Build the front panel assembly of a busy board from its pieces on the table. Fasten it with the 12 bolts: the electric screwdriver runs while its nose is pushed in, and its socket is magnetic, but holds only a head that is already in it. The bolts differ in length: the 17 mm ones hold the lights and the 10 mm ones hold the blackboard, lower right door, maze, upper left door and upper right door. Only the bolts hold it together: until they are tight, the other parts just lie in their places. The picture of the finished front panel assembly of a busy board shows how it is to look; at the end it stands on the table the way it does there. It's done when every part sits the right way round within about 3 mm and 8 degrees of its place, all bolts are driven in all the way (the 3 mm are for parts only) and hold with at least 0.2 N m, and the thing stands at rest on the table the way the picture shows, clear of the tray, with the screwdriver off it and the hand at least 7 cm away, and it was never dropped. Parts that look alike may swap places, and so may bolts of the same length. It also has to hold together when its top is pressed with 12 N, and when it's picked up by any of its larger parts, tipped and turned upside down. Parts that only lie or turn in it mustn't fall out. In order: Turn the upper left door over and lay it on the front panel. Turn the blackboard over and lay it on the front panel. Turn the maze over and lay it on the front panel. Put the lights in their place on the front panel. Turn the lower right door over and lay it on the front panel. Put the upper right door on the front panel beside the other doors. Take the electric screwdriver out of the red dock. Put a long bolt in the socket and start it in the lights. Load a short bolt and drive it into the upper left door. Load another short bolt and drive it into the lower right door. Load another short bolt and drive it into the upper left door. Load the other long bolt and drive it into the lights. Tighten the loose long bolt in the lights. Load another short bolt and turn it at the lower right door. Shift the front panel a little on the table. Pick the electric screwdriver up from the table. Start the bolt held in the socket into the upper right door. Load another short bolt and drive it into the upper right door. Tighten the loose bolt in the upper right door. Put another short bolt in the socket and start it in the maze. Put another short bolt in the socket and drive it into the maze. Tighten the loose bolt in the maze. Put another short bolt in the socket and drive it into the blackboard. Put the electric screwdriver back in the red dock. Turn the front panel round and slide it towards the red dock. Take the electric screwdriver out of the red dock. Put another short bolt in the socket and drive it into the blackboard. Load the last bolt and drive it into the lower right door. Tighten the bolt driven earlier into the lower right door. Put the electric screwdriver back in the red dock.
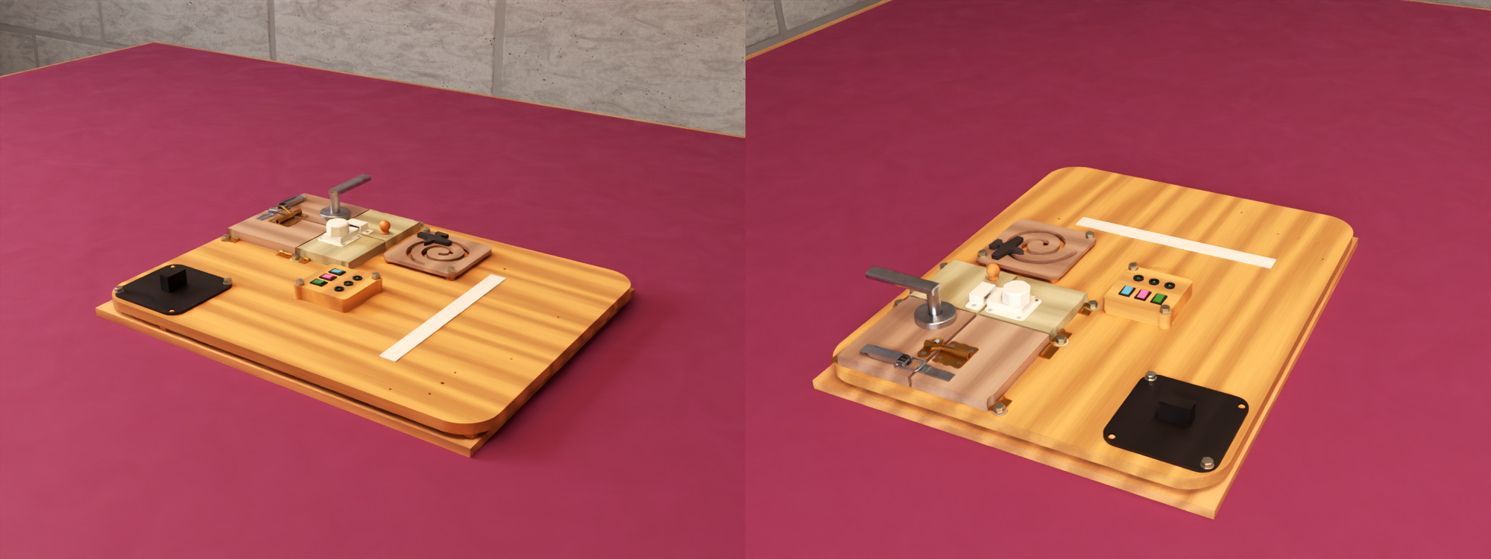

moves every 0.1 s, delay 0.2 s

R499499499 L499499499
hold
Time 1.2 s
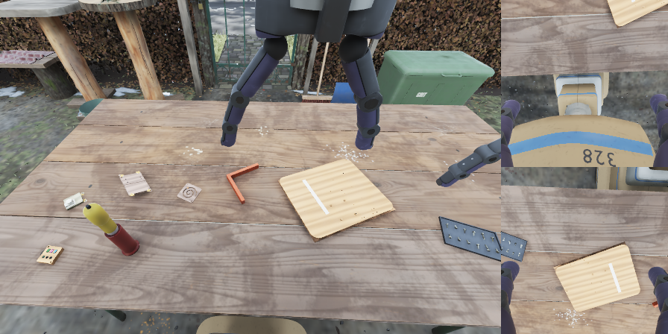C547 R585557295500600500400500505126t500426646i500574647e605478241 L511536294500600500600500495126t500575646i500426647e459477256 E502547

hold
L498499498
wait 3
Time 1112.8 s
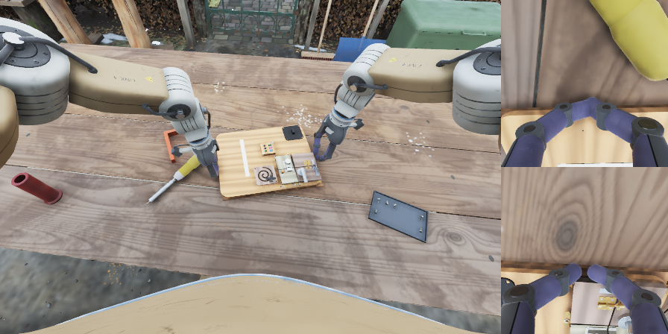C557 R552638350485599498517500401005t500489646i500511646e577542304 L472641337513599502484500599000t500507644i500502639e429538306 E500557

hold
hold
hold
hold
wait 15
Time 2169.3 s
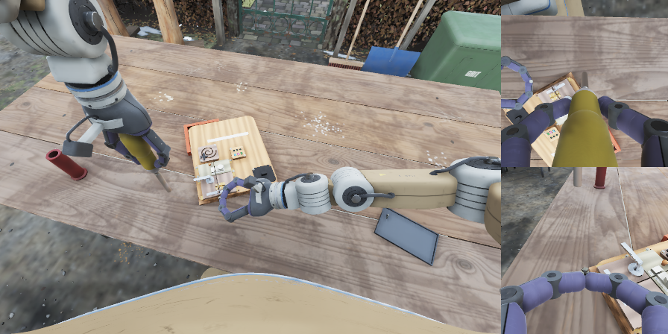C557 R478626305410542515516500599000t500494629i500507630e594578286 L450582307498600498402498521022t500520646i500481646e403495289 E500557

R489499497502502511500 L505497497
R492499497502501511500 L507497498
R493499497502501511500 L511498498
R493499497502501511500 L515500498
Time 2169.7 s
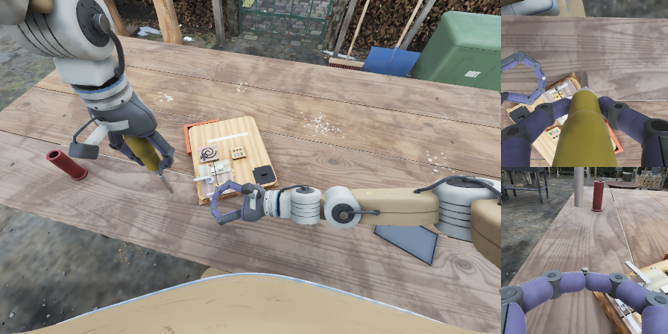C557 R473625305405526518518500598000t500494629i500507630e590585281 L452582306498600498402498521022t500520646i500481646e405495289 E500557

R493499498502501510500 L518501498
R494499499502501509500t500503497 L520500499e519499505
R495499498502501508500 L520501499
R497499498502501506500i500495497 L518502498
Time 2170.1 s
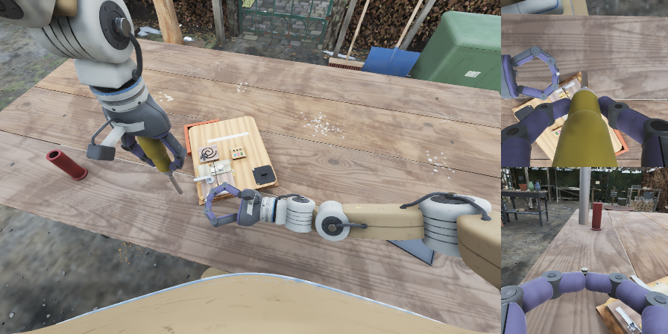C557 R470625304403512519519500598000t500494629i500507630e586591276 L457583306498600498402498521022t500520646i500481646e410495291 E500557

R498499498501500504500 L516504498
L514506499
L511506499
L507504499
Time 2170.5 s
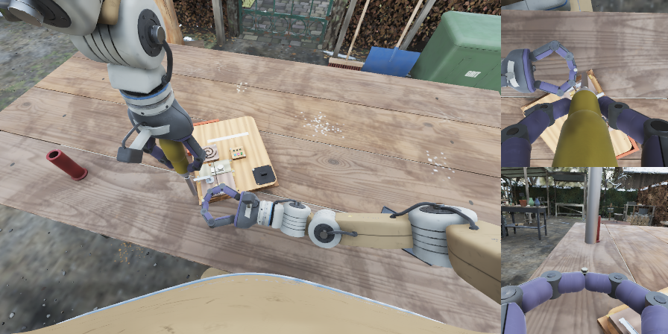C557 R467625304402501520520500598000t500493629i500506629e583594273 L465585306498600498402498521022t500520646i500481646e418495293 E500557

L504502499
hold
hold
hold
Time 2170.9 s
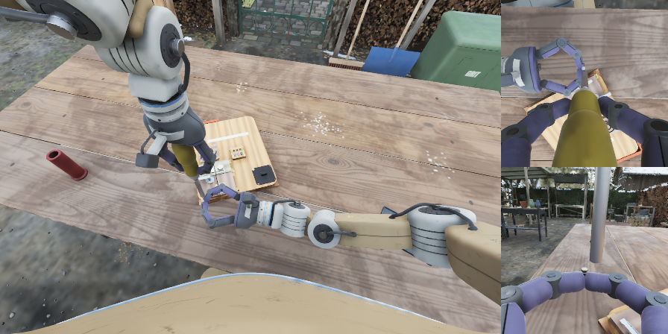C557 R467625304402501520520500598000t500493629i500506629e582594273 L469588306498600498402498521022t500520646i500481646e421497295 E500557

L500498498501500500500
hold
L500498499
hold
hold
